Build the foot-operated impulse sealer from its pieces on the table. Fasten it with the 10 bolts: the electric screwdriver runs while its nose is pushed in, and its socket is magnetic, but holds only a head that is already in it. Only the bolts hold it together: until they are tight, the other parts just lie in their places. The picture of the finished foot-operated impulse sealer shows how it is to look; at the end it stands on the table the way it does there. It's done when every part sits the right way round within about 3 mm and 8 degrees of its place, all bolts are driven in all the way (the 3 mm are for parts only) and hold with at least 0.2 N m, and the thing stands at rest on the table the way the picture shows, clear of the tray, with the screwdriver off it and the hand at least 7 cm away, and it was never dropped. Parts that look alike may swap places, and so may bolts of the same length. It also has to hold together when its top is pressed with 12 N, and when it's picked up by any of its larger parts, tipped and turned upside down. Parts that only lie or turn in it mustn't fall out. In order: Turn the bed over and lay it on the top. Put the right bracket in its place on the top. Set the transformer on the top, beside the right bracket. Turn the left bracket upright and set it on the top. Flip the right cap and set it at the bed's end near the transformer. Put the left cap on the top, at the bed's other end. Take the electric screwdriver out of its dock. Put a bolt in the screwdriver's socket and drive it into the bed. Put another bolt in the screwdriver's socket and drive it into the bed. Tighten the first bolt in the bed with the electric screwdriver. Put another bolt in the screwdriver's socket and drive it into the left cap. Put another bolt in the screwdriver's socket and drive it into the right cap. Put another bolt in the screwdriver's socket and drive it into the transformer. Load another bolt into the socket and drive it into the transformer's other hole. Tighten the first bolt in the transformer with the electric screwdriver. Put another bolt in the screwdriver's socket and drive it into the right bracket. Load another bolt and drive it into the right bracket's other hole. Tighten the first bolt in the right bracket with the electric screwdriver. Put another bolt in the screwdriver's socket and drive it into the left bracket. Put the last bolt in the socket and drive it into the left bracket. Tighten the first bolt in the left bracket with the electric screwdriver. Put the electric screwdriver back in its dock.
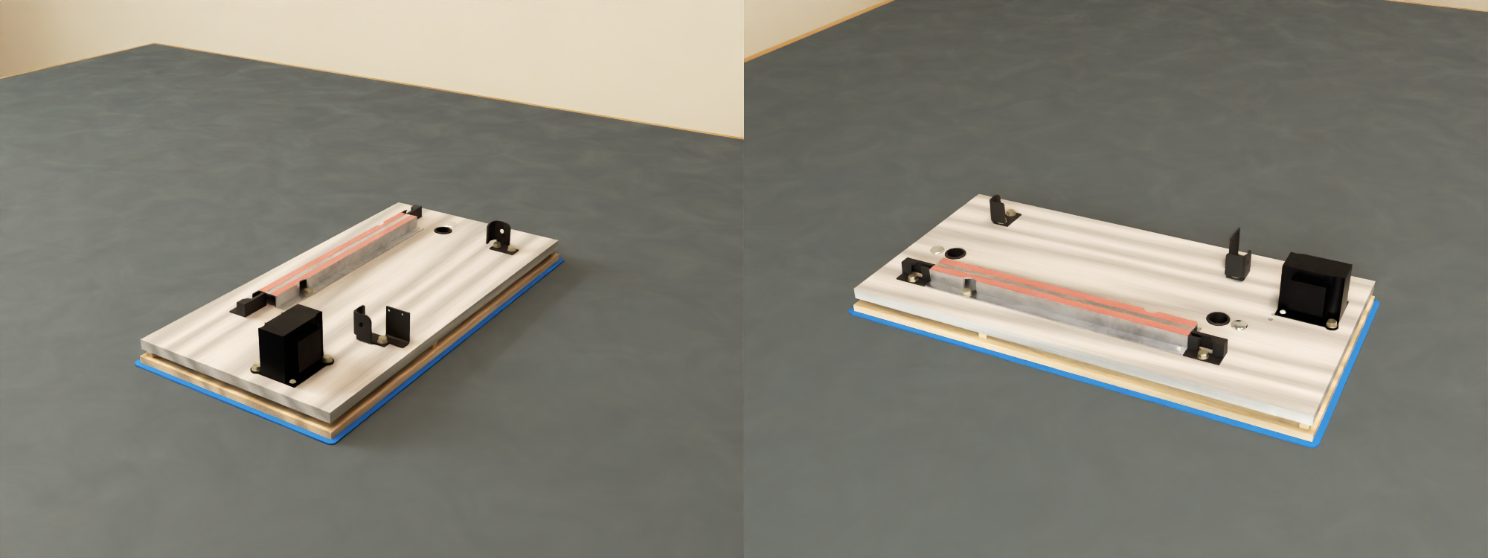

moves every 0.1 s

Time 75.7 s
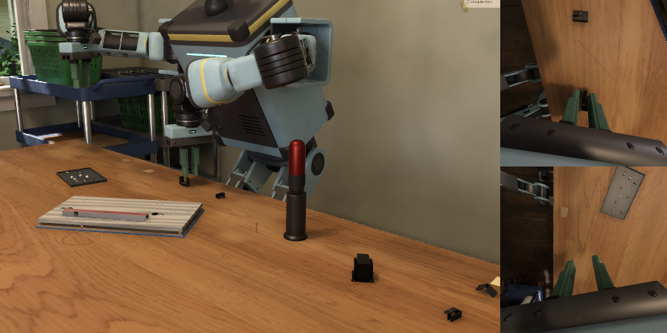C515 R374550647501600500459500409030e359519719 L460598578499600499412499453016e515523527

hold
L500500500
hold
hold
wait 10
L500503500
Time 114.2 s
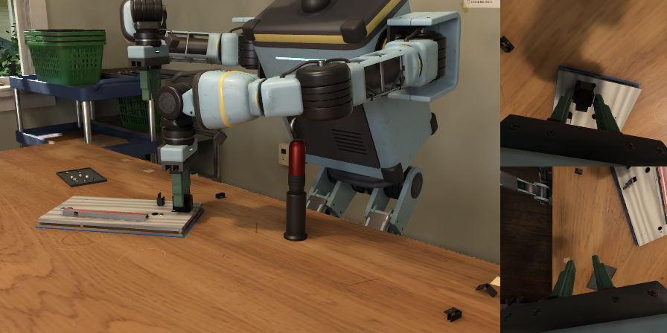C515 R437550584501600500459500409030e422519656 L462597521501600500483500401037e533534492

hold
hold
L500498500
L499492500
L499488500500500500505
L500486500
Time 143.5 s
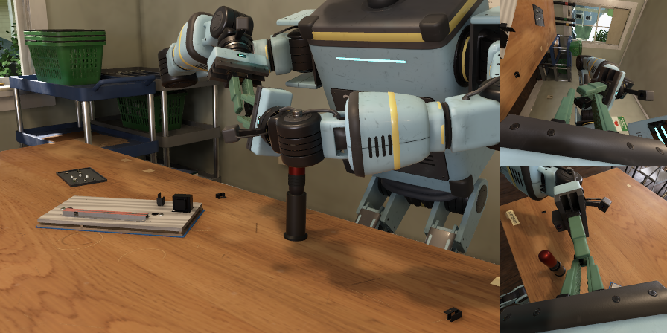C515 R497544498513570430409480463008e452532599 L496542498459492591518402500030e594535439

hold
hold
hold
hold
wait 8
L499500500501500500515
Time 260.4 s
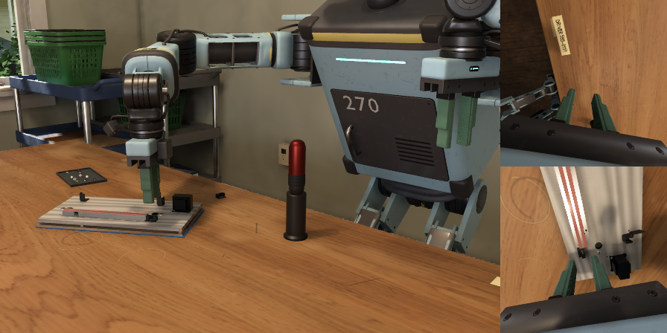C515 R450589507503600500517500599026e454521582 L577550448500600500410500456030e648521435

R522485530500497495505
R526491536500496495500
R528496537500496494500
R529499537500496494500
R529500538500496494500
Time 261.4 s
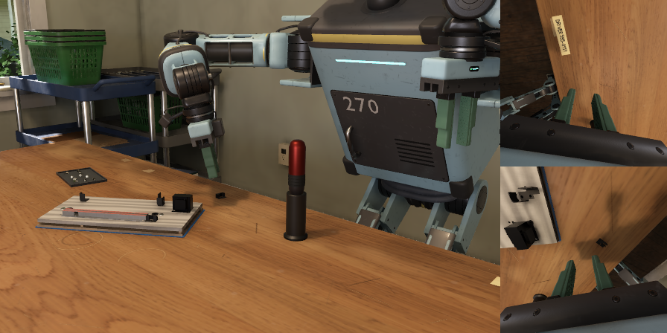C515 R480589547522598500502499600029e453522619 L577550448500600500410500456030e648521435

R525508532500497494500
R518506524500498496500
R511505515500498497500
R505501506
hold
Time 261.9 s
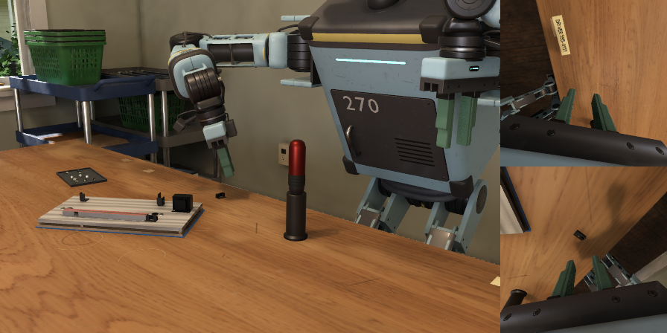C515 R487591556527596500499500600029e456523629 L577550448500600500410500456030e648520435

R500500500
hold
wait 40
R500500500499498500500
R499501500497492501500
R499501500496484501503
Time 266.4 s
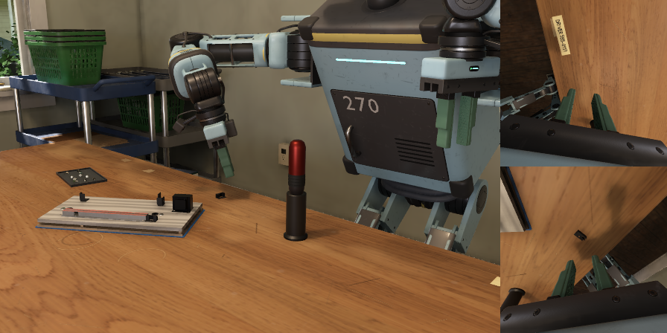C515 R486591556527596500494502600029e456523630 L577550448500600500410500456030e648520435

R499501500494477502500
R498501500493473502497
R498502500493472502500
R498502500493472502496
R498502500492471502500
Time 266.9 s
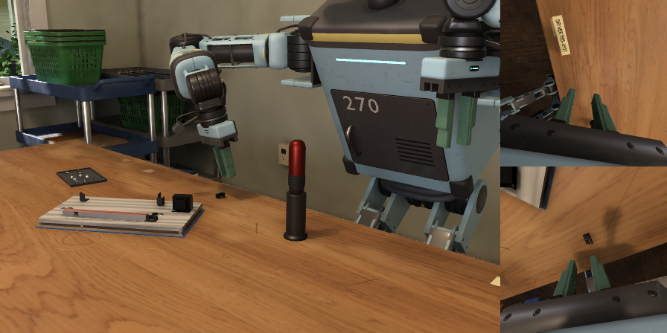C515 R486592556523597501447512584025e456524629 L577550448500600500410500456030e648520435

R498501500493471502500e500498500
R499501500494471502500
R499502500494471502500
R498502500494471501500
R498501500494472502496
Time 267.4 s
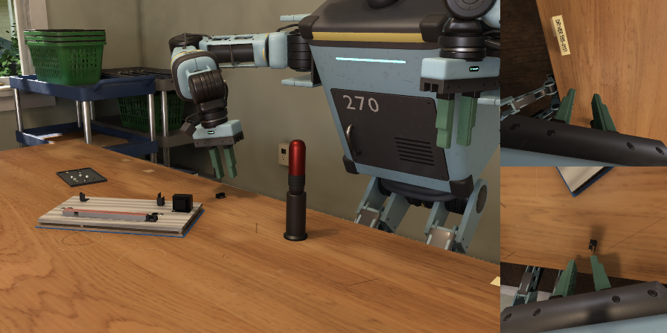C515 R485593556520598501411518542025e456524629 L577550448500600500410500456030e648520435

R498502500494472502500
R498502500494471502500e500497499 L500500500
R498501500495471502500
R498501500495471502500
R499502500496471502500
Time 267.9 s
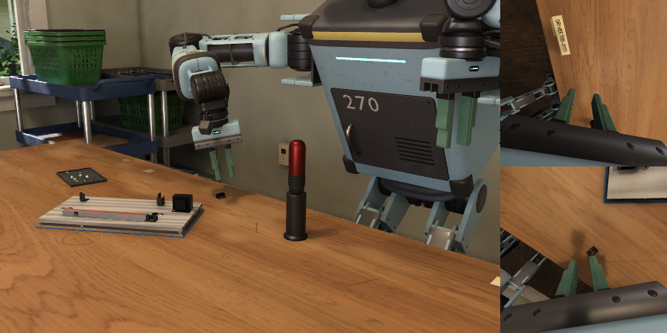C515 R484594556516599500402516488021e455524628 L577550448500600500410500456030e648520435

R498502500496471502497
R498502500496471502500
R498502500496471502500
R498501500496470502500e499497499
R498501500496470502500
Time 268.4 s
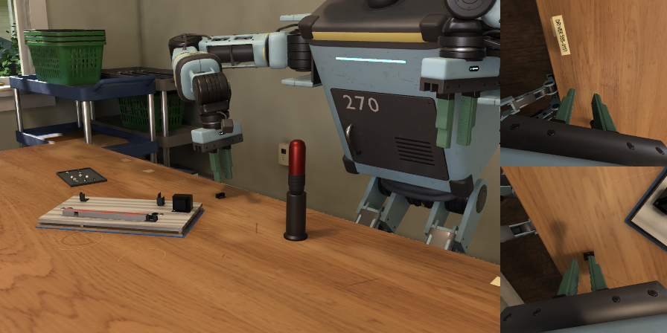C515 R483595556512599501423510437018e455524628 L577550448500600500410500456030e648520435

R498501500497471502500
R498502500497471502503
R499502500497471502500
R499502500498471502496
R498502500498471502500
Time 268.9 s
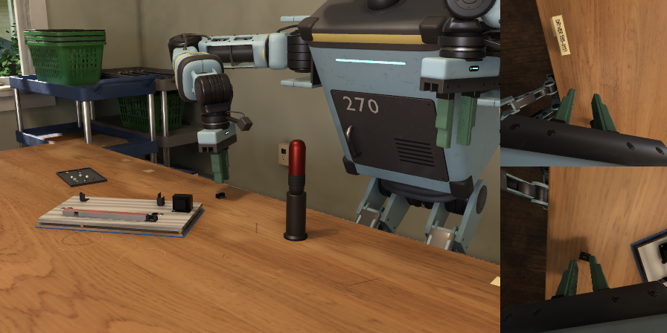C515 R482596556508600501467503406017e455525627 L577550448500600500410500456030e648521435

R498502500498471502500e500497499
R498501501498470502500
R498502501499470502500
R498503501499471502500
R498502499499471502500
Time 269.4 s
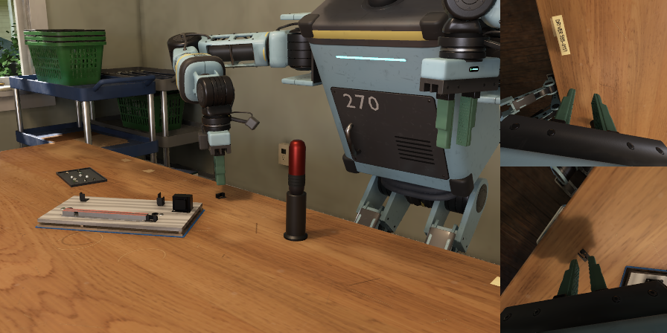C515 R481597556504600501522500403017e455524627 L577550448500600500410500456030e649520435

R498503499499471502500
R498504500499474502500e499498497
R499504500499480501500
R499503500500487501500
R500501500500494501500
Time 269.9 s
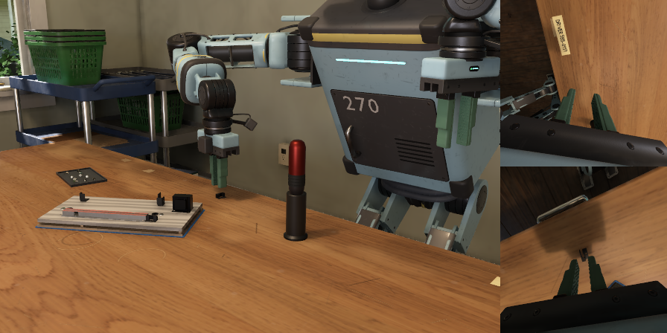C515 R480599556500600500560500420017e455524626 L577550448500600500410500456030e648520435

hold
hold
hold
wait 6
R500502500
R499508500
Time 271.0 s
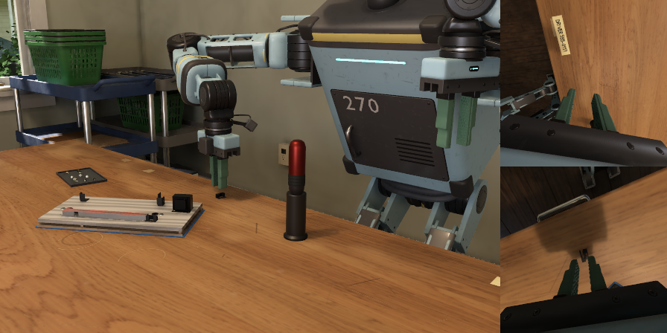C515 R480599556500600500561500421017e454524626 L577550448500600500410500456030e648520435

R499514500
R500514500
R500511501
R500506501
hold
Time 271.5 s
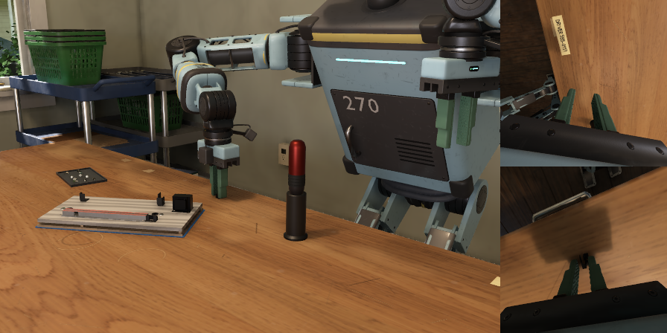C515 R480605556500600500561500421017e454527625 L577550448500600500410500456030e648520435

hold
hold
Re502508503
hold
hold
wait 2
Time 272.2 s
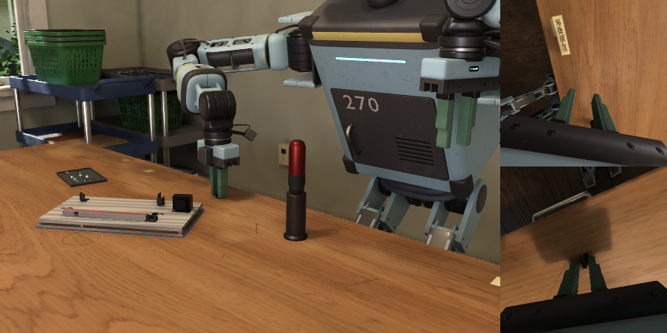C515 R480605556500600500561500421017e455529626 L577550448500600500410500456030e648520435

hold
R500500500500500500494
hold
R500500500500500500497
hold
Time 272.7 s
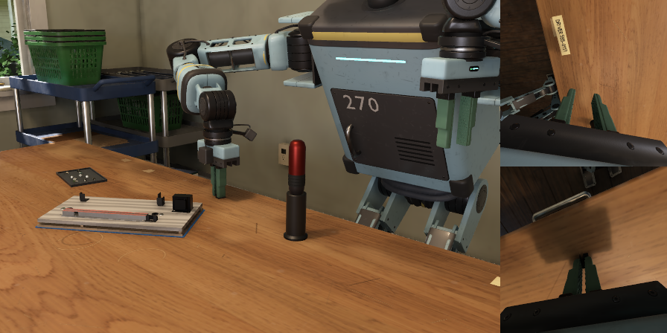C515 R480605556500600500561500421007e455529626 L577550448500600500410500456030e648520435

R500500500500500500497
hold
hold
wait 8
R500492500
R500482498
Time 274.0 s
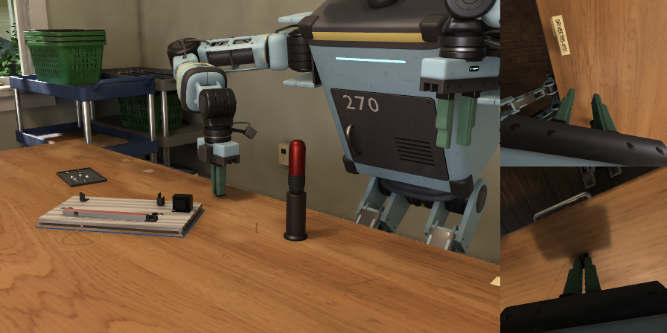C515 R480602556500600500561500421006e455528626 L577550448500600500410500456030e648520435

R497476488500504500500
R494475476500508500500
R492476465500510500500
R491478459500512500500
R491480456500513500500e494491459
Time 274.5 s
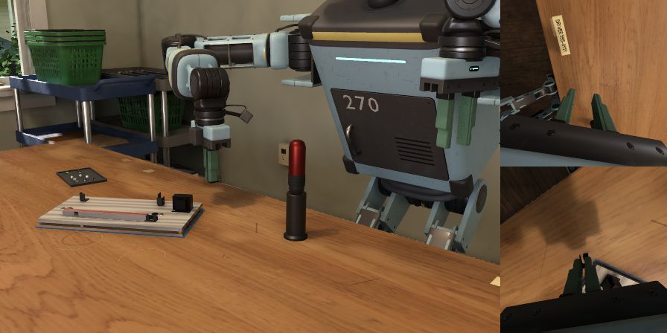C515 R476590540500600500547500412006e452524614 L577550448500600500410500456030e648520435

R490482456500513500500
R490487455500513500500
R490494454500513500500
R491500454500514500500
R492503454499514500500
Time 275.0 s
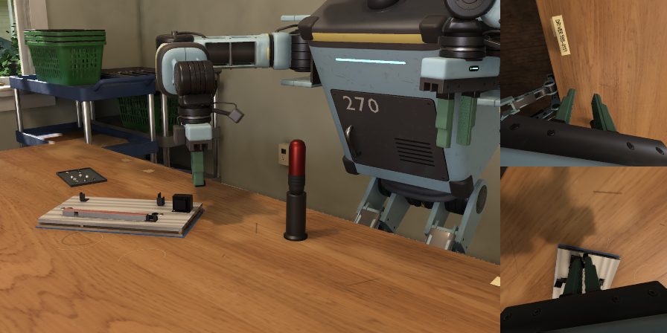C515 R471585515501600501523501403006e452523591 L577550448500600500410500456030e648520435

R492506454499514501500e508502459
R491509455500514501500
R490509454500514501500
R490508454499513500500
R490509456499513500500
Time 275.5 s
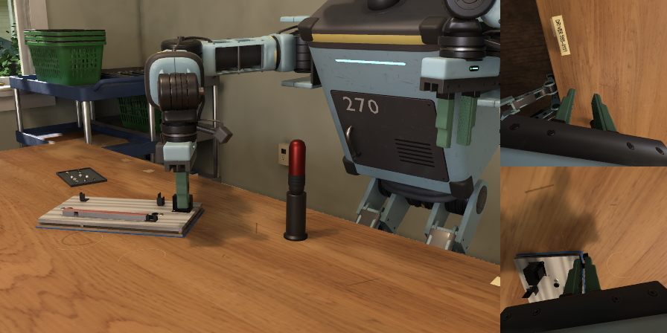C515 R466590490501600501497501400006e459525568 L577550448500600500410500456030e648521435

R490509458499513501500
R491508465499510501500
R493506475499507501500
R496504487499504501500
hold
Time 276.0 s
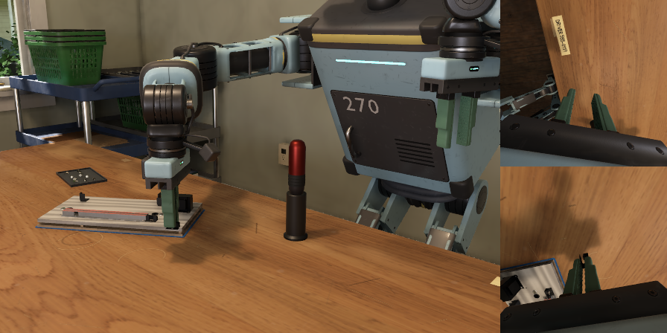C515 R463593476500600500483500402006e468528553 L577550448500600500410500456030e648521435

R499500500500500500500
R499500500
hold
hold
hold
B500497500
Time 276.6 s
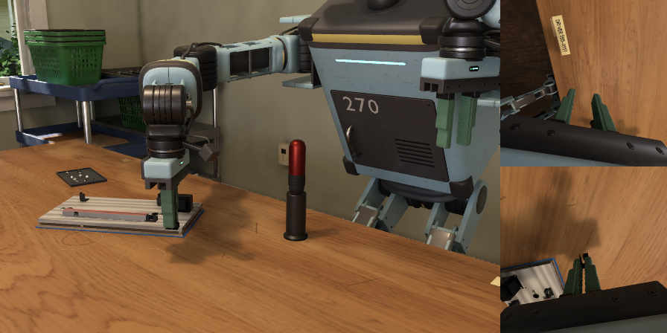C515 R463593476500600500483500402006e468528552 L577550448500600500410500456030e648521435

B500492500
B500486500
B500481500
B500476500
B500472500
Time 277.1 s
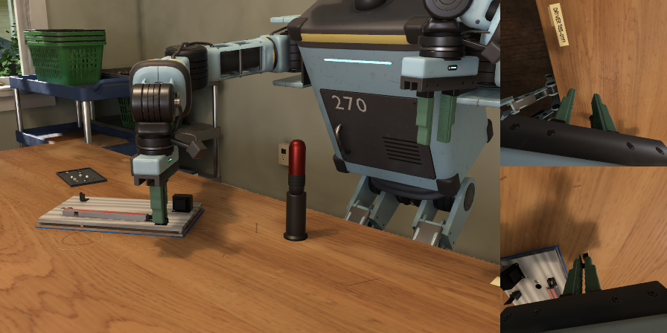C515 R456593483500600500483500402006e463528558 L570550455500600500410500456030e642521441

B500468500
B499466500
B499465500
B500464500
B500465500
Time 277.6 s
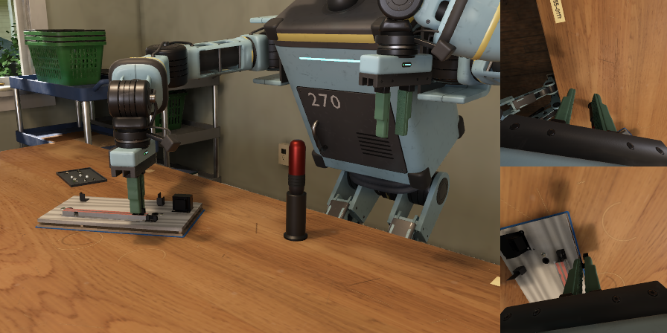C515 R443593496500600500483500402006e449528571 L556550468500600500410500456030e629521454

B500468500
B500471500
B500474500
B500478500
B500483500
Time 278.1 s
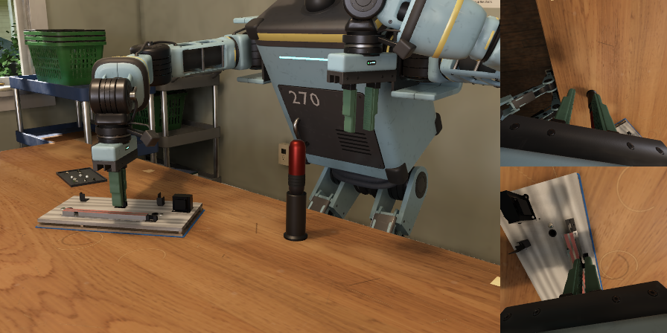C515 R432593506501600500483500402006e438528582 L546550478500600500410500456030e618521464

B500489500
hold
B502497500
B505492500
B510484500
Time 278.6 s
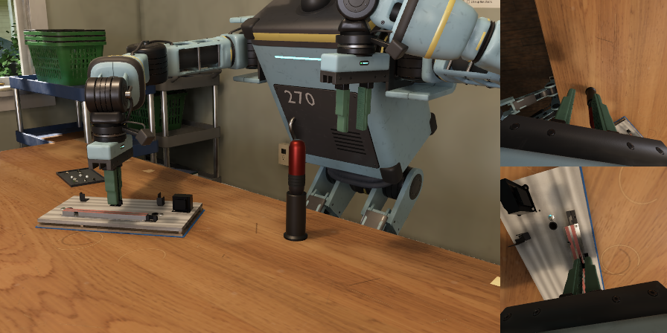C515 R429592507500600500483500401006e435528584 L543550480500600500410500456030e614521466

B514476500
B517471500
B520468500
B521467500
B520467500
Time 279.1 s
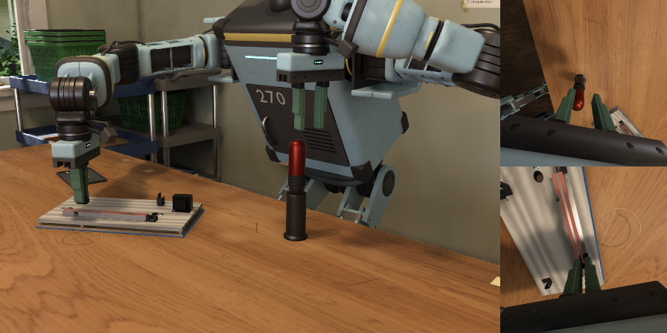C515 R409593512500600500483500402006e417528588 L523550484500600500410500456030e597521470

B519470500
B517474500
B513479500
B509485500
B505492500
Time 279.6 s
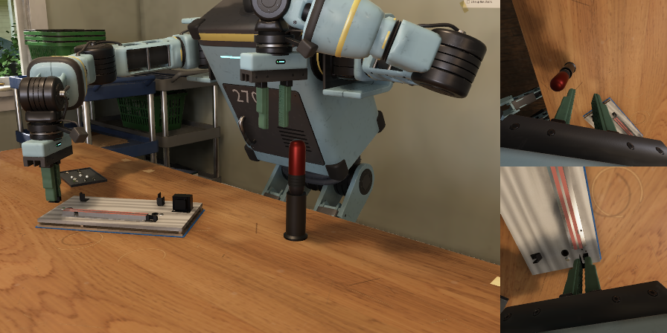C515 R395593515501600500483500402006e402528591 L509550487500600500410500456030e581521474

hold
hold
hold
hold
hold
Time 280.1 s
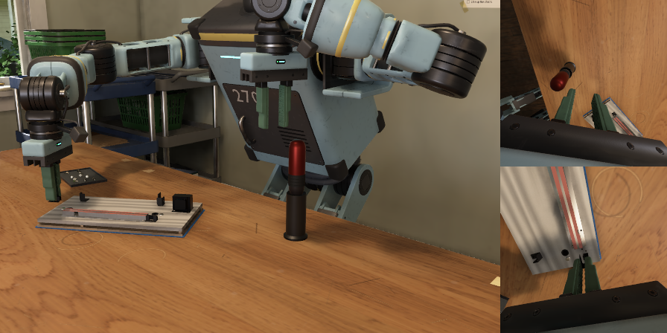C515 R396593515501600500483500402006e401528591 L509550487500600500410500456030e581521474

hold
hold
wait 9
R501503500
R502507501
R501509501
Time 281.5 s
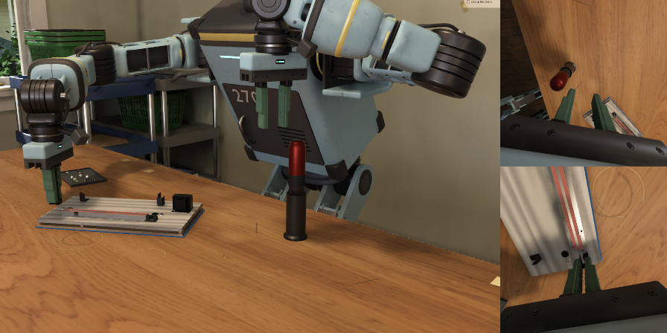C515 R396595515501600500483500401006e401529591 L509550487500600500410500456030e581521474

R500509501
R500506500
hold
hold
hold
R500500500
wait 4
R500501500
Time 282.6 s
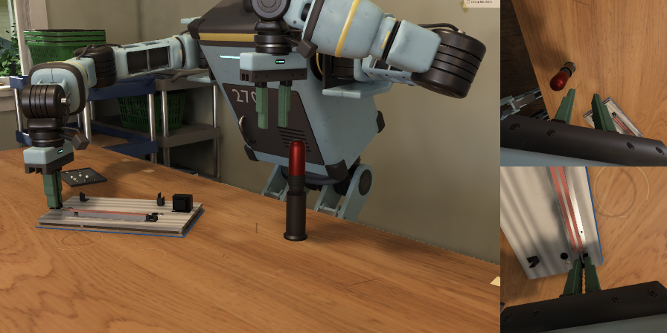C515 R396597515500600500483500402006e401530591 L509550487500600500410500456030e581521474

R500505500
R501509499500501501500
R501509499
R501506500
R501503500
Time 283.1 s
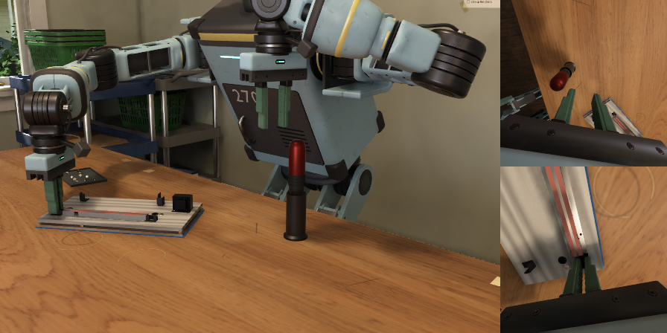C515 R396600515500600500482500402006e402532591 L509550487500600500410500456030e581521474

R501502500
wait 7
R500501500
hold
R500501500500500500508
hold
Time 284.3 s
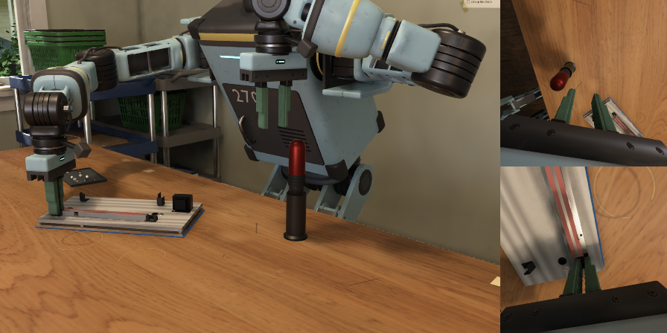C515 R397600515500600500482500402009e402532591 L509550487500600500410500456030e581521474

hold
hold
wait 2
R500498500
R500493500
R500489500500500500504
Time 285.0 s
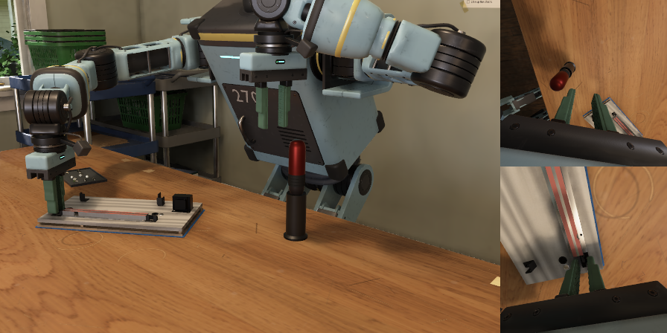C515 R397599515500600500482500402014e402532591 L509550487500600500410500456030e581521474

R500486500
R500487500
hold
hold
hold
R500500500
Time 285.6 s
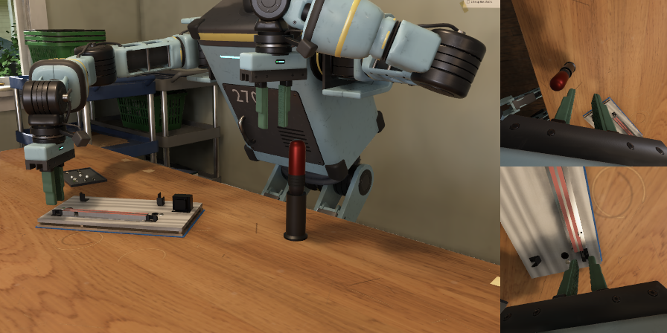C515 R397595515500600500482500402018e401529591 L509550487500600500410500456030e581521474

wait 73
R500496500 L503500501500499500514
R500486501 L510500502500498500500
R501477508500500500506 L518500503500497500528
R502475523500502500500 L526501504500496500500
R502477536500503500500 L528501504500495500500
